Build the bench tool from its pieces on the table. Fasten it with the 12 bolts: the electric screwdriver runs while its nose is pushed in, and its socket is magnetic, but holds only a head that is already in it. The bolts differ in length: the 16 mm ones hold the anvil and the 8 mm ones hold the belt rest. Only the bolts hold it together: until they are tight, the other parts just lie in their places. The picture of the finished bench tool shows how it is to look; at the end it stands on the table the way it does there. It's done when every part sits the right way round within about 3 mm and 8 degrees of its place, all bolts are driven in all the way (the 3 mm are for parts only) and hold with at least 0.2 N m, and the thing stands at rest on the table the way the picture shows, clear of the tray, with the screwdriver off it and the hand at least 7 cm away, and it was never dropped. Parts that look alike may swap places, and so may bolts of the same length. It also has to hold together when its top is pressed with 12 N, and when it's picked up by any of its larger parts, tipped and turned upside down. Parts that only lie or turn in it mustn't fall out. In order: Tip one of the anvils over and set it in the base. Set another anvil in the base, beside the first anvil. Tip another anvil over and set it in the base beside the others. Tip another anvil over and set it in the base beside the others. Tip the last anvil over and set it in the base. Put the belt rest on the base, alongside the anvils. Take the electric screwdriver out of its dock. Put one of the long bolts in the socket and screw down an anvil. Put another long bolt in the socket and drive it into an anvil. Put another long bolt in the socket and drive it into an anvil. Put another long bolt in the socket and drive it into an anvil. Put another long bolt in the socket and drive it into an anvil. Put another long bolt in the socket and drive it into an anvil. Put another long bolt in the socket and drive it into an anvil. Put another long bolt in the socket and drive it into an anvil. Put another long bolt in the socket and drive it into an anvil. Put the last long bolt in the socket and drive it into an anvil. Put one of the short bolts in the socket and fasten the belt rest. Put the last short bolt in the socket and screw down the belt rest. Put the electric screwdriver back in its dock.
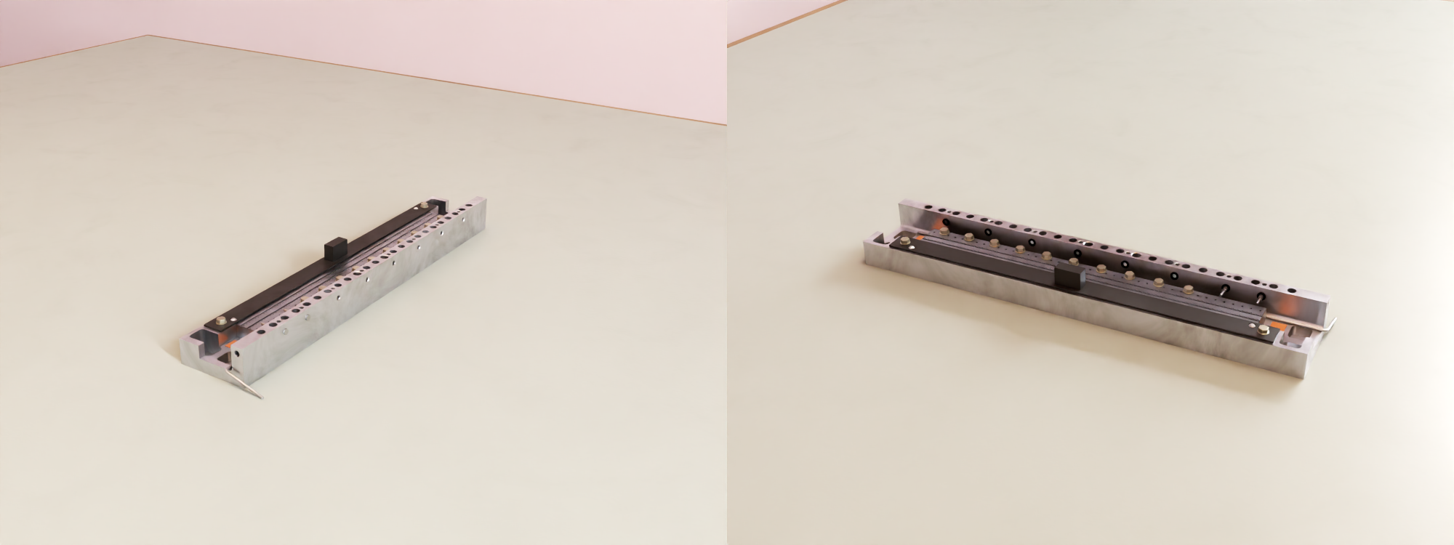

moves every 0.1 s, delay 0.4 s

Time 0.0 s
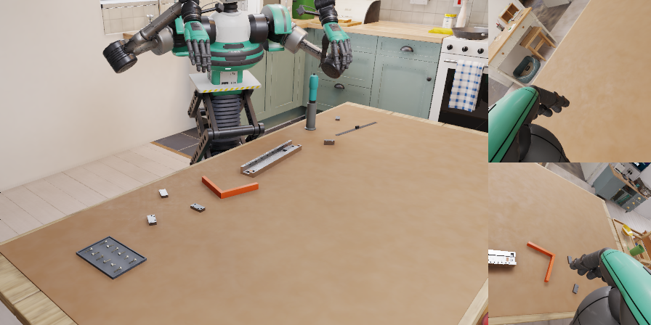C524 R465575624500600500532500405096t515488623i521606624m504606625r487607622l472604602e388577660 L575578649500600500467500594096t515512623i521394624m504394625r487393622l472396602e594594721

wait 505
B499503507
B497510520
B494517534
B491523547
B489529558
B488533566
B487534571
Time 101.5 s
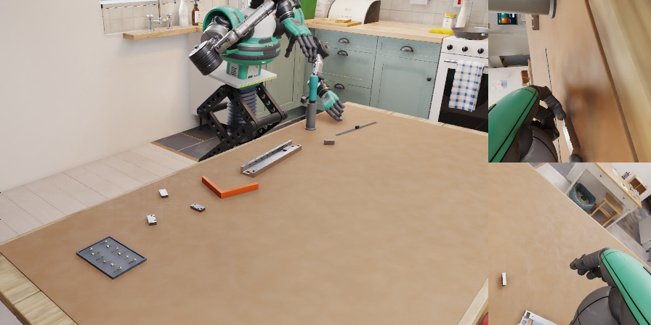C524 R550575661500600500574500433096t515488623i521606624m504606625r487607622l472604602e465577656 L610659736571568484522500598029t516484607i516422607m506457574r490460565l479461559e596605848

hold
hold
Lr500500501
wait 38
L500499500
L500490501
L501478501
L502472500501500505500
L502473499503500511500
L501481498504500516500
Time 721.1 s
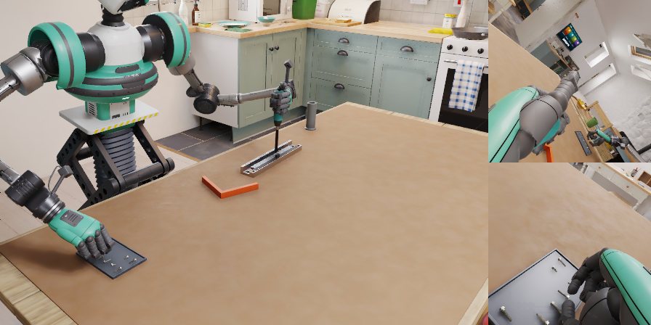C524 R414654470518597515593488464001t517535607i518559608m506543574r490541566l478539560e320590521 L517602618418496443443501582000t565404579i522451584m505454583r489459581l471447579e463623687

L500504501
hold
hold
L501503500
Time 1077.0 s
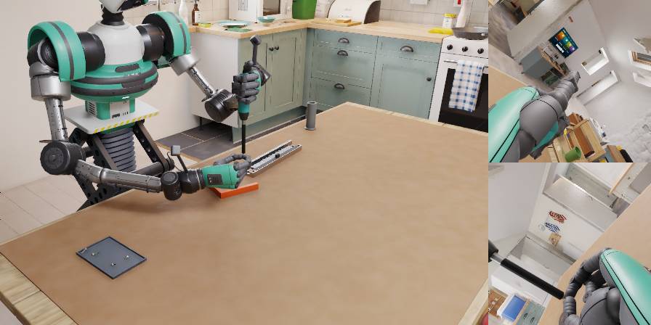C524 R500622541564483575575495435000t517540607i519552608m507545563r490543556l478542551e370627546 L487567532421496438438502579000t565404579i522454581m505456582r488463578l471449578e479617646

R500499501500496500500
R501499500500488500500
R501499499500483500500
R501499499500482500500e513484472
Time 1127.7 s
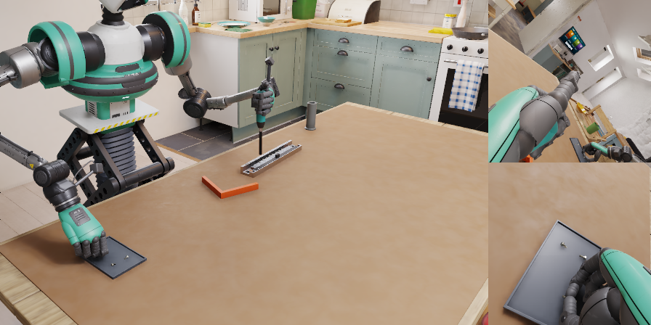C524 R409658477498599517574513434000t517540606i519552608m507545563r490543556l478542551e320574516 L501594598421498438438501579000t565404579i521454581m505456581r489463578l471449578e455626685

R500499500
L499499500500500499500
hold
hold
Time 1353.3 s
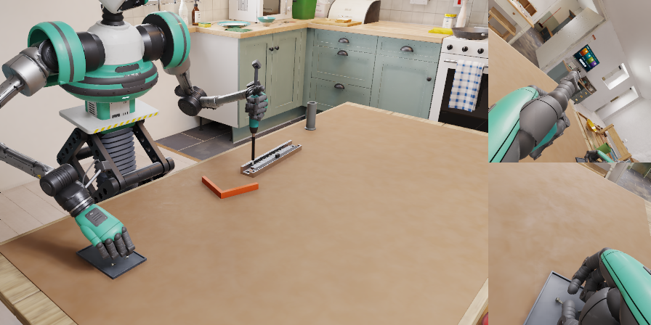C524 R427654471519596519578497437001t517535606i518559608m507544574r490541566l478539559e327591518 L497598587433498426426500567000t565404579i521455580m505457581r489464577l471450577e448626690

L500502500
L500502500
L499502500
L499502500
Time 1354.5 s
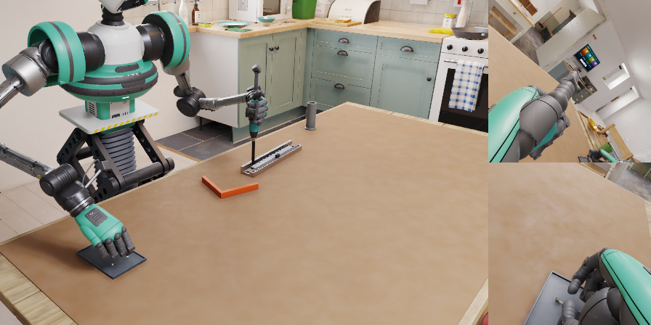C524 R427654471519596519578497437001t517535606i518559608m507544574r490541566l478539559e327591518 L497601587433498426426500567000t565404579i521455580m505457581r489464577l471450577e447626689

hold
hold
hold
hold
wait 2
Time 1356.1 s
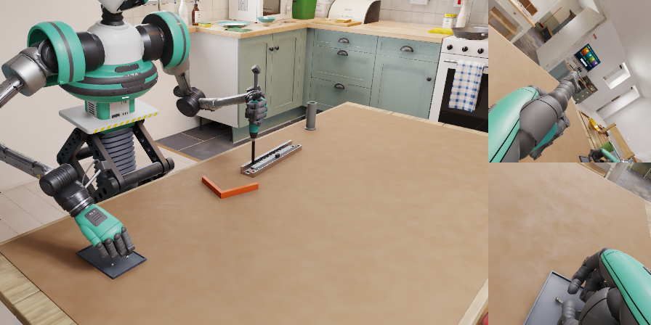C524 R427654471519596519578497437001t517535606i518559608m507544574r490541566l478539559e327591518 L497602586433499426426500567000t565404579i521455580m505457581r489464577l471450577e447626689

hold
L500504501
hold
hold
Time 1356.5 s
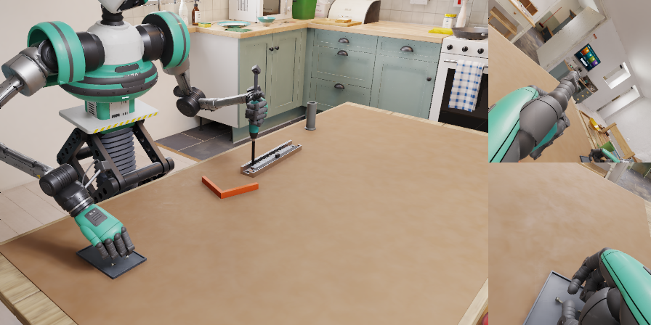C524 R427654471519596519578497437001t517535606i518559608m507544574r490541566l478539559e327591518 L497602586433499426426500567000t565404579i521455580m505457581r489464577l471450577e447627689

L501503500
L501504500
hold
hold
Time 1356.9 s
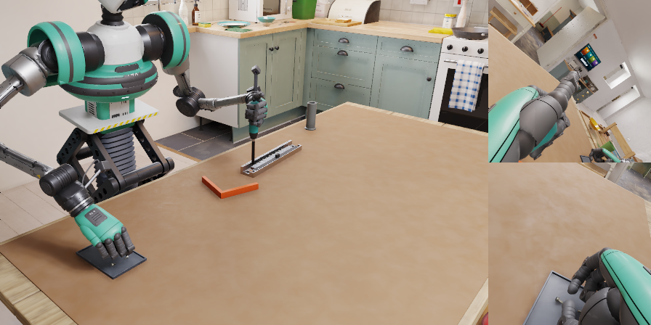C524 R427654471519596519578497437001t517535606i518559608m507544574r490541566l478539559e327591518 L497602586433499426426500567000t565404579i521455580m505457581r489464577l471450577e447627689

L501504500
hold
hold
hold
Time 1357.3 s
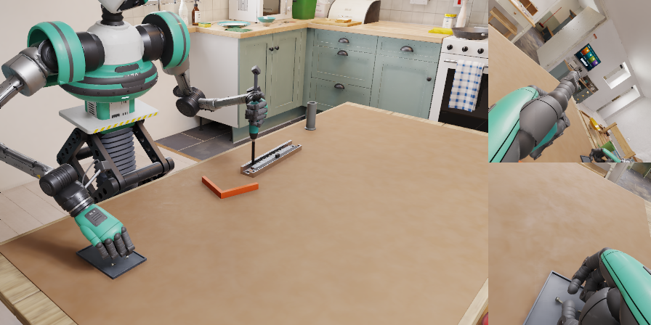C524 R427654471519596519578497437001t517535606i518559608m507544574r490541566l478539559e327591518 L497602586433499426426500567000t565404579i521455580m505457581r489464577l471450577e447627689

L501504501
hold
L500504500
L500504500i500501497
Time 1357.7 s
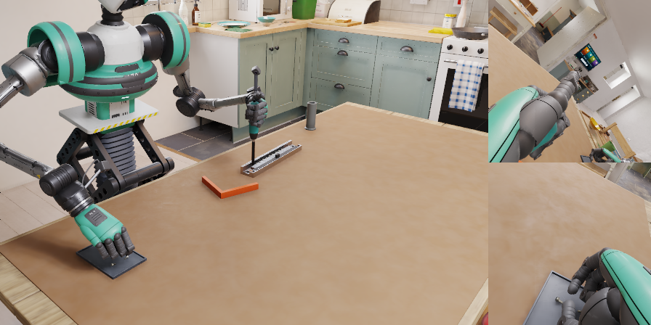C524 R427654471519596519578497437001t517535606i518559608m507544574r490541566l478539559e327591518 L497603586433499426426500567000t565404579i521455580m505457581r489464577l471450577e447627689

hold
L501504500
hold
L501504500
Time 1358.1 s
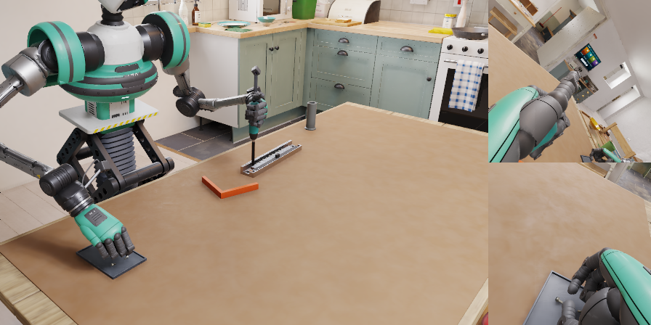C524 R427654471519596519578497437001t517535606i518559608m507544574r490541566l478539559e327591518 L497603586433499426426500567000t565404579i521455580m505457581r489464577l471450577e447627689

L501504501
hold
L501504500
L501504500
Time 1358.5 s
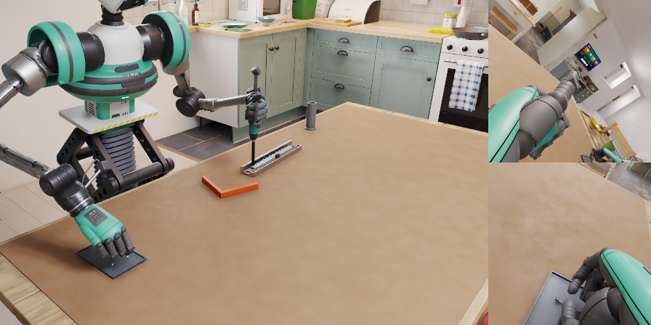C524 R427654471519596519578497437001t517535606i518559608m507544574r490541566l478539559e327591518 L497603586433499426426500567000t565404579i521455580m505457581r489464577l471450577e447627689

hold
hold
L501505500
hold
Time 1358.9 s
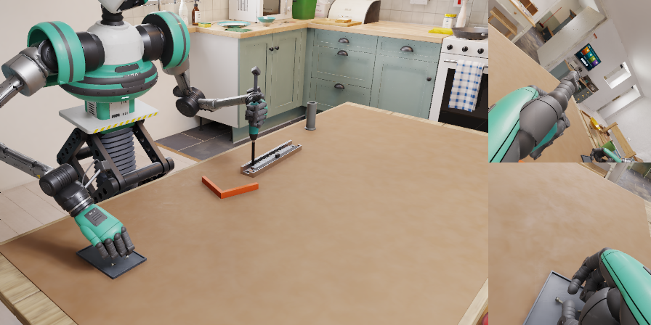C524 R427654471519596519578497437001t517535606i518559608m507544574r490541566l478539559e327591518 L497603586433499426426500567000t565404579i521455580m505457581r489464577l471450577e447627689

L501504500
hold
hold
L501504501
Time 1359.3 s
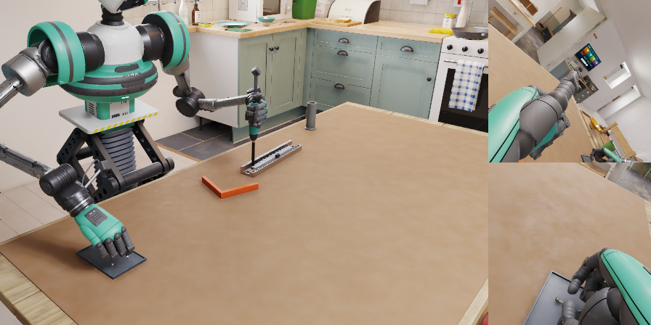C524 R427654471519596519578497437001t517535606i518559608m507544574r490541566l478539559e327591518 L497603586433499426426501567000t565404579i521455580m505457581r489464577l471450577e447627689

hold
hold
L501504500
hold
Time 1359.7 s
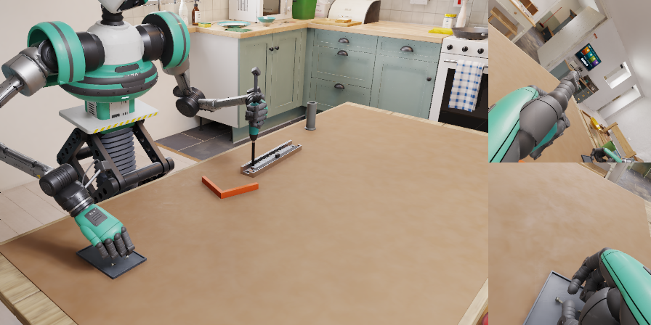C524 R427654471519596519578497437001t517535606i518559608m507544574r490541566l478539559e327591518 L497604586433499426426500567000t565404579i521455580m505457581r489464577l471450577e447627689

L500504500r500500495
hold
hold
hold
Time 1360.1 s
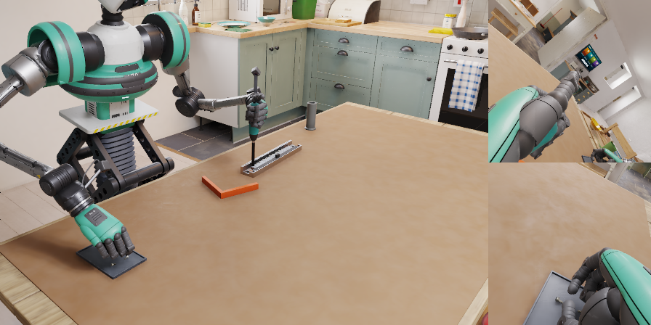C524 R427654471519596519578497437001t517535606i518559608m507544574r490541566l478539559e327591518 L497604586433499425425500567000t565404579i521455580m505457581r489463578l471450577e446627689

hold
Le491507488
hold
hold
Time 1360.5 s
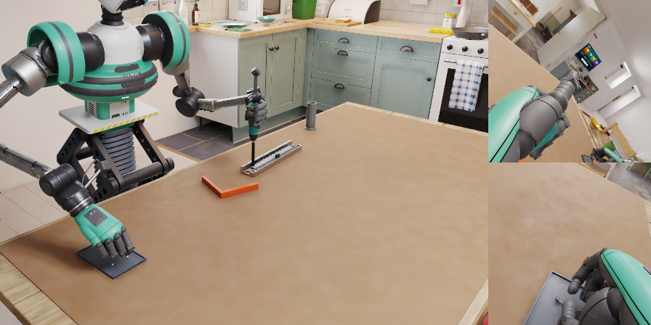C524 R427654471519596519578497437001t517535606i518559608m507544574r490541566l478539559e327591518 L497604586433499426426501567000t565404579i521455580m505457581r489464577l471450577e447627689

hold
hold
hold
hold
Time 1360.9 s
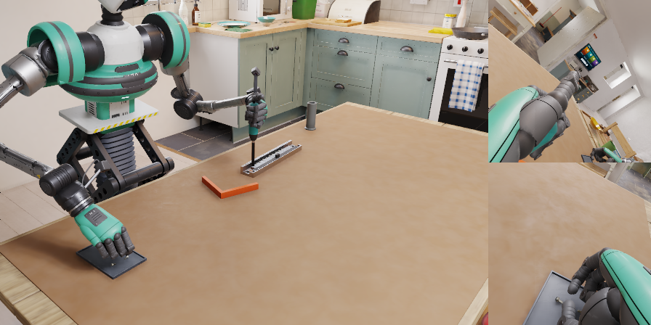C524 R427654471519596519578497437001t517535606i518559608m507544574r490541566l478539559e327591518 L497604586433499426426501567000t565404579i521455580m505457581r489464577l471450577e445628686

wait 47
R501502501
R502503502
R502504502500501500500
R502503501
R503504501500501500500
R503505500
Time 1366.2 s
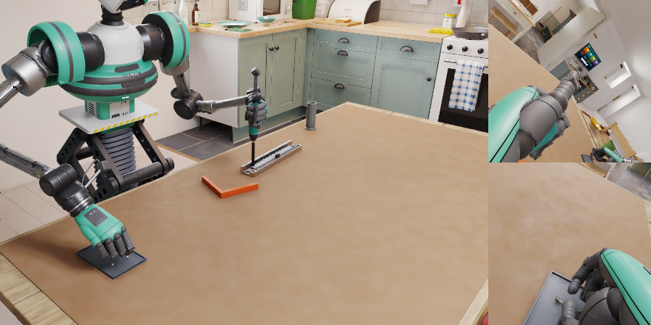C524 R427654472519596519578497437001t517535606i518559608m507544574r490541566l478539559e327592518 L497604586433499426426501567000t565404579i521455580m505457581r489464577l471450577e445628686

R502505500
R501505500500501500500
R501504500
R501504500
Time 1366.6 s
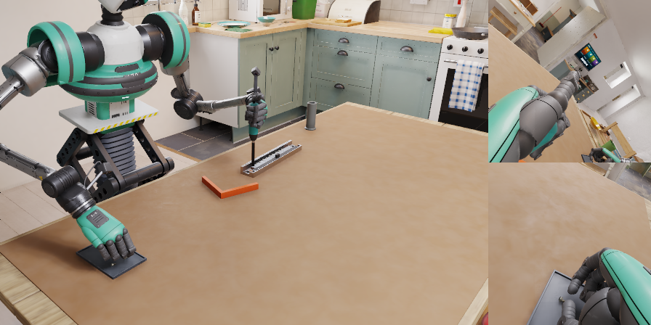C524 R428656472519596518577497436001t517535606i518559608m507544574r490541566l478539559e328593518 L497604586433499426426501567000t565404579i521455580m505457581r489464577l471450577e445628686

R500504500
R500503500
R500503500
R500503500
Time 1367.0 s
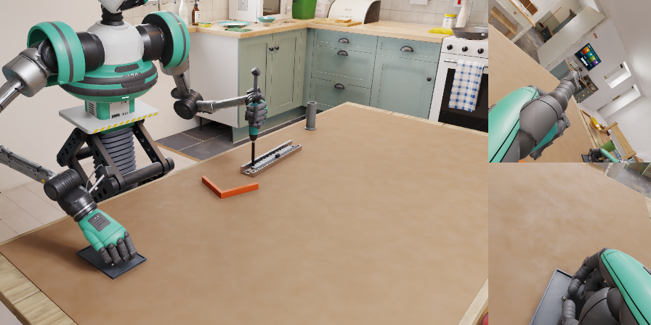C524 R429658472520596518576497436001t517535606i518559608m507544574r490541566l478539559e329594519 L497604586433499426426501567000t565404579i521455580m505457581r489464577l471450577e445628686

R500503500
R500503500
hold
R501500500t500500501 L501500500500500500500
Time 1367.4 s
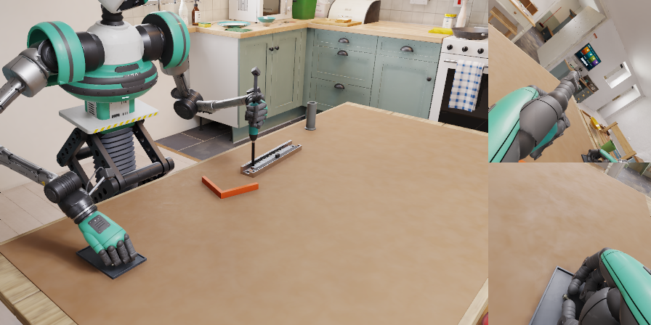C524 R428659472520596518576497436001t517535606i518559608m507544574r490541566l478539559e329595519 L497604586433499426426501567000t565404579i521455580m505457581r489464577l471450577e445628686

Rt500500501
L501501500500500500500
hold
R500500500
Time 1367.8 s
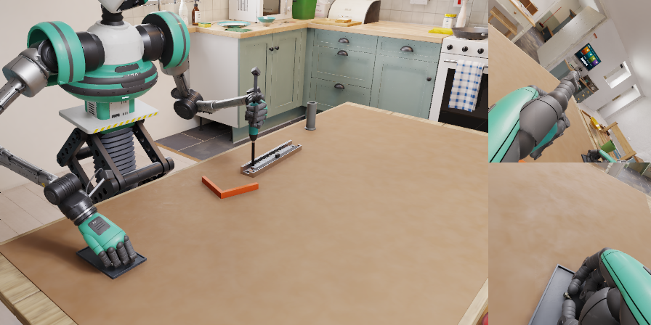C524 R428660472519596518576497436001t517535606i518559608m507544574r490541566l478539559e329595519 L497603586433500426426501567000t565404579i521455580m505457581r489464577l471450577e445628686

hold
Rt500500501
hold
hold
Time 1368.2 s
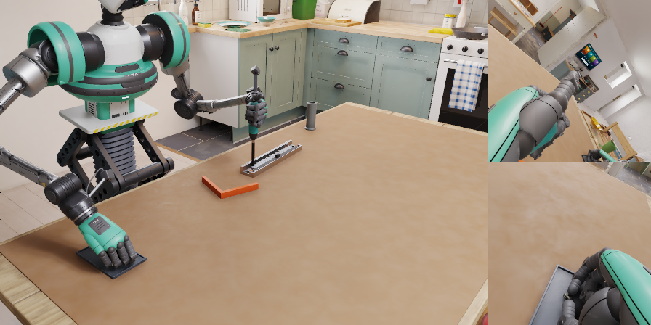C524 R428660472519596518576497436001t518535606i518559608m507544574r490541566l478539559e329595519 L497603586433500426426501567000t565404579i521455580m505457581r489464578l471450577e445628686

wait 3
R501501500
Rt500499500
Rt500504500i501495500
R500501500
Ri501495500
Rt499502500i500495500
Rt500499499i500499499
Rt500501499i500497499m500500498r500500498l501500498
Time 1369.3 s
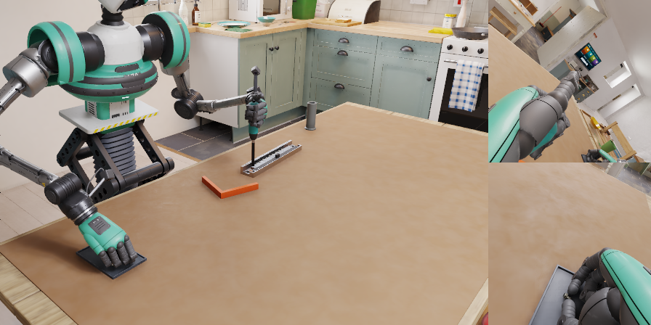C524 R428660472519596518576497436000t518538606i519555608m507544574r490541566l478539559e329595519 L497603586433500426426501567000t565404579i521455580m505457581r489464578l471450577e445628686

R501501500t500502499m500500497r500500497
R501501500i500498499m500500497l501500497
Rm500500497r500500497
Rl500501498
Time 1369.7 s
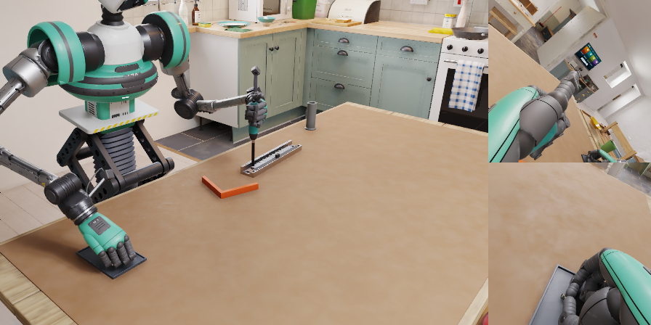C524 R428660472519596518576497436000t518539606i519553608m507544574r490541566l478539559e329595519 L497603586433500426426501567000t565404579i521455580m505457581r489464578l471450577e445628686

R500501500
Rm500500499
hold
hold
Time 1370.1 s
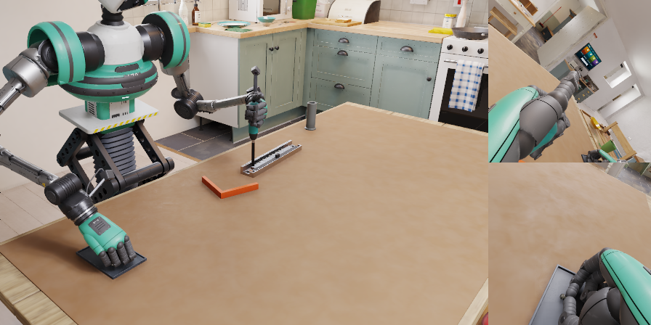C524 R428660472519596518576497436000t518539606i519552608m507544570r490541562l479539556e329595519 L497603586433500426426501567000t565404579i521455580m505457581r489464578l471450577e445628686

hold
hold
hold
hold
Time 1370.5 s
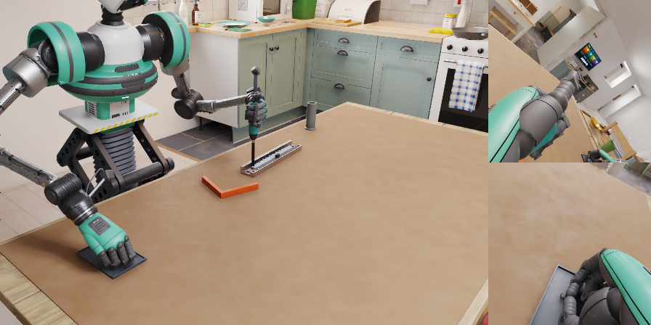C524 R428660472519596518576497436000t518539606i519552608m507544569r490541561l479540555e329595519 L497603586433500426426501567000t565404579i521455580m505457581r489464578l471450577e445628686

hold
Re502513507
hold
hold
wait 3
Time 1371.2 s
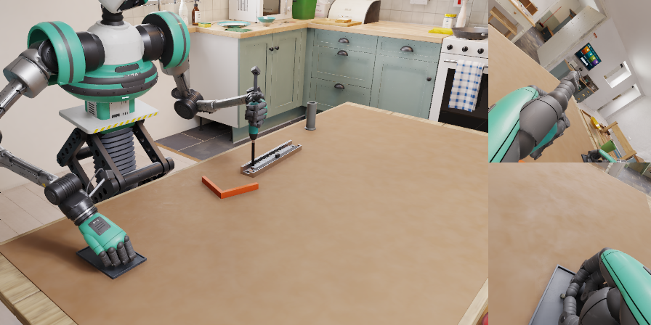C524 R428660472520596518576497436000t518540606i519553608m507544569r490541561l479540555e329598521 L497603586433500426426501567000t565404579i521455580m505457581r489464578l471450577e445628686

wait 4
Rt501505498i501494497
Rt501511494i502489493m500500499r500501499
Rt503516490i504484489m500500497r500501498l500501498
Rr500500497
Rm500500497r499501497l500501498
Rl500501498
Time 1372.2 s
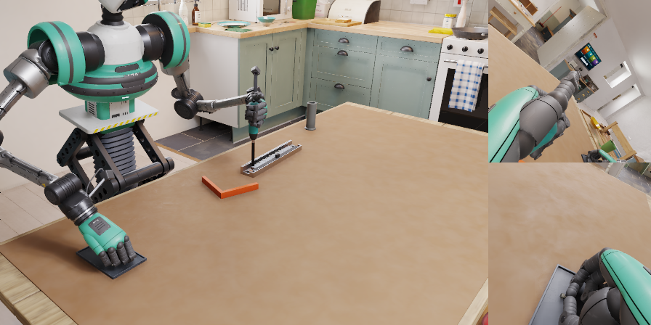C524 R428660472519596518576497436000t518540606i519552608m507544568r490541561l479540555e329598521 L497603586433500426426501567000t565404579i521455580m505457581r489464578l471450577e445628686

Rm500501498r500501498
Rr500501498
Rl500500499
Rm500500499
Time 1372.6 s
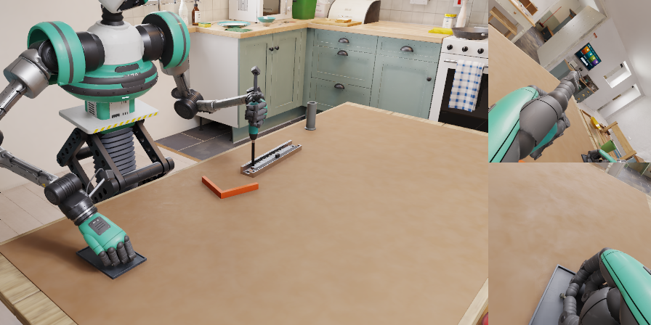C524 R428660472519596518576497436000t518540606i519552608m507544564r490542557l478542552e329598521 L497603586433500426426501567000t565404579i521455580m505457581r489464578l471450577e445628686

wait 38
R500500500 L501495500
R500497500 L501478500
R501494500 L501466500
R500490499500500500500 L499472501
R500489499 L498485501
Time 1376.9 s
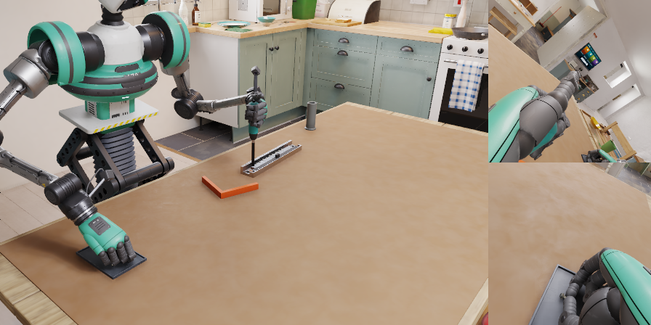C524 R428660472519596518576497436000t518540606i519552608m507545563r490543556l478542551e329598521 L497603586433500426426500567000t565404579i521455580m505457581r489464578l471450577e446628686

R500489500
R500491501 L500498500
hold
Ri504485488
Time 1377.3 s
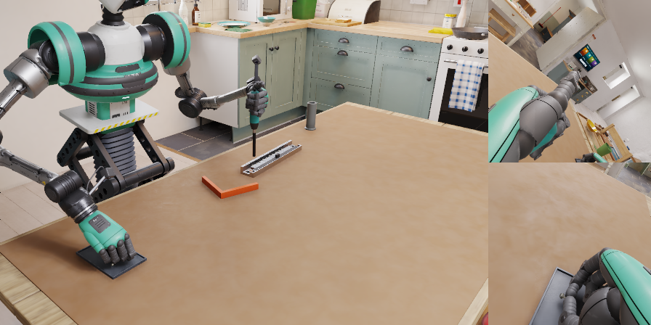C524 R428657472519596518576497436000t518540606i519552608m507545563r490543556l478542551e329597520 L497592587433499426426500567000t565404579i521455580m505457581r489464577l471450577e450627687

hold
hold
hold
hold
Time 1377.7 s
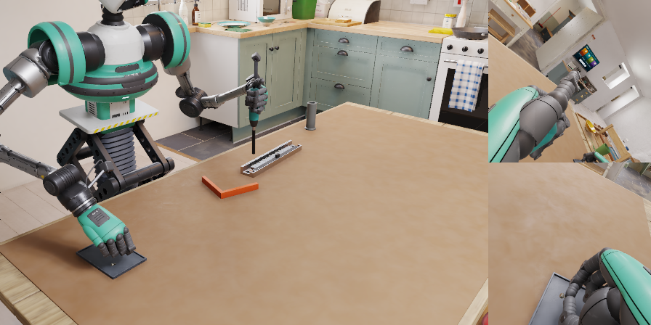C524 R428655472519596518576497436000t518540606i519552608m507545563r490543556l478542551e328596520 L497592586433499426426501567000t565404579i521455580m505457581r489464577l471450577e450627687

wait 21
R500502500
R500506500
R501508500
R500508501
R500507501
R499506501
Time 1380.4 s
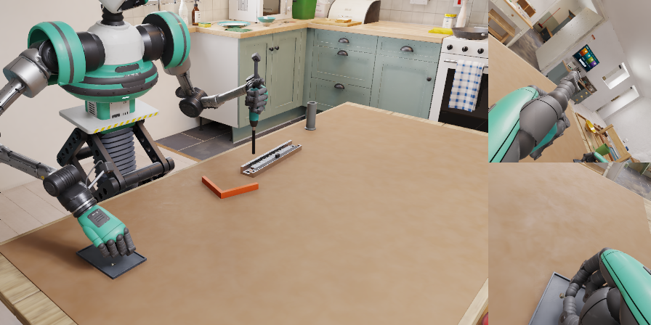C524 R429656472519596518576497436000t518540606i519552608m507545563r490543556l478542551e328596520 L497592586433499426426501567000t565404579i521455580m505457581r489464577l471450577e450627687

R499504500
R500503500
R500502500
hold
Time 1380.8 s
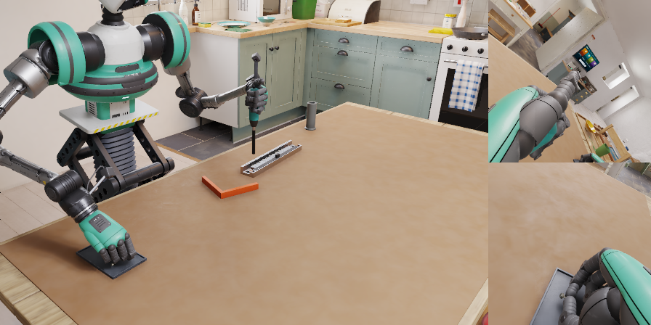C524 R429659472519596518576497436000t518540606i519552608m507545563r490543556l478542551e329598521 L497592586433499426426501567000t565404579i521455580m505457581r489464577l471450577e450627687

hold
hold
hold
hold
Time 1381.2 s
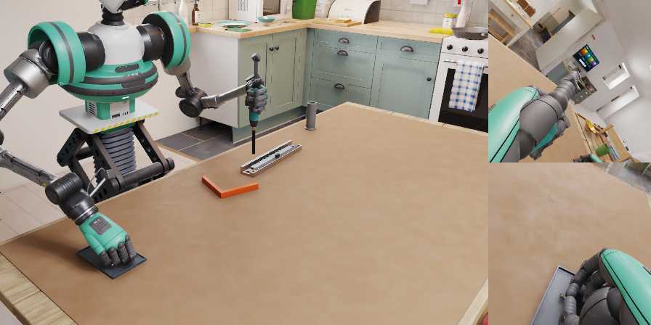C524 R429660472519596518576497436000t518540606i519552608m507545563r490543556l478542551e329598521 L497592586433499426426501567000t565404579i521455580m505457581r489464577l471450577e450627687

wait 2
Rt503515491
Rt501508496i502492495
Rt500499500i500500501
Ri500501500
Rt500498500i500502500
Rt500495500i499507499m500499505r500498504l500498504
Rt500497500m500498507r500499504l500499503
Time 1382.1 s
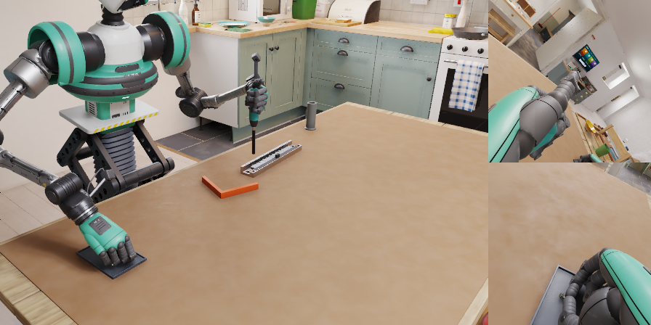C524 R429660472519596518576497436000t518540606i519552608m507545563r490543556l478542551e329598521 L497592586433499426426501567000t565404579i521455580m505457581r489464577l471450577e450627687

Rm499500506r500499503
Rm499500503r500500502l501500502
Rr500500502
Rr500500502
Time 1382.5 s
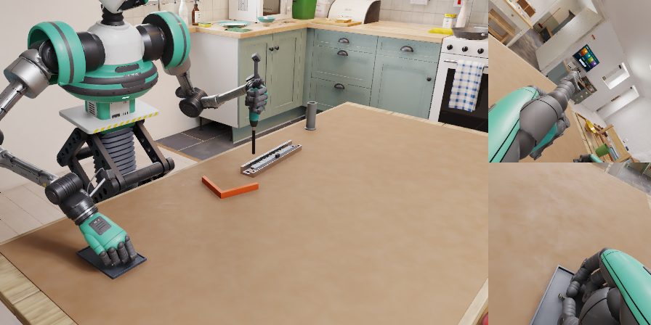C524 R429660472519596518576497436000t518536606i518558608m507543568r490541559l478541554e329598521 L497592586433499426426501567000t565404579i521455580m505457581r489464577l471450577e450627687

Rl500499501
hold
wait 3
Rt499500500
hold
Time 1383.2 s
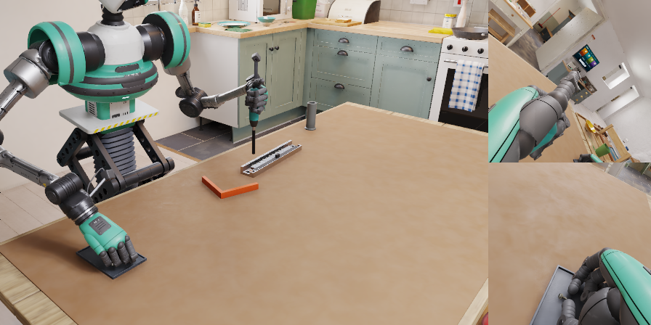C524 R429660472519596518576497436001t518536606i518559608m506543570r490541562l478539556e329598521 L497592586433499426426501567000t565404579i521455580m505457581r489464577l471450577e450627687

R500497500
R500494500
R500489500m500500502r500500502l501500501
R499486501l500500502
R499489501m500500502r500500502l500500502
R500495500i500499500m500500502r500500502l500500502
hold
Rm500501502r500499501
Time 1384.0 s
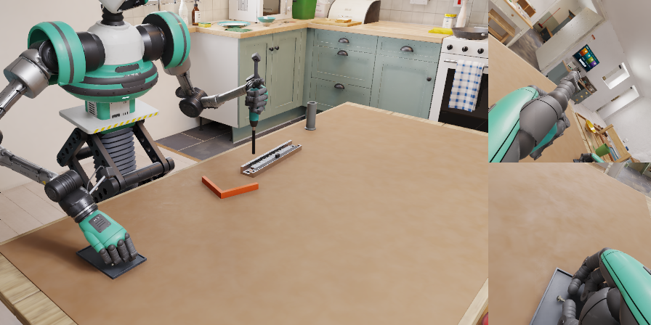C524 R429657472519596518576497436001t517536606i518559608m506543571r490541563l479539557e328596520 L497592586433499426426501567000t565404579i521455580m505457581r489464577l471450577e450627687

Rr500499501
hold
hold
hold
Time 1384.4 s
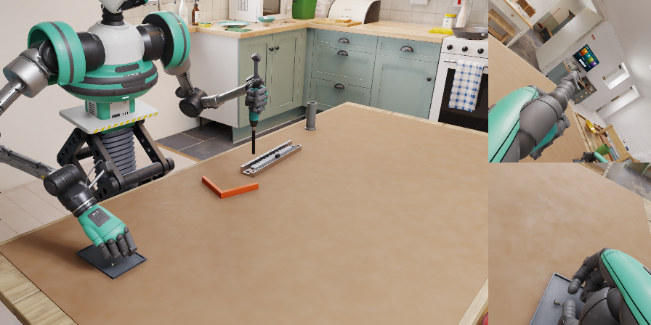C524 R429655472519596518576497436001t517536606i518559608m506543574r490540566l478539559e328596520 L497592586433499426426501567000t565404579i521455580m505457581r489464577l471450577e450627687

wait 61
R500502501500498500500
R500504502500496500500
R501504502500495500500
R501504501500495500500
R501504502500495500500
R501504502500496501500
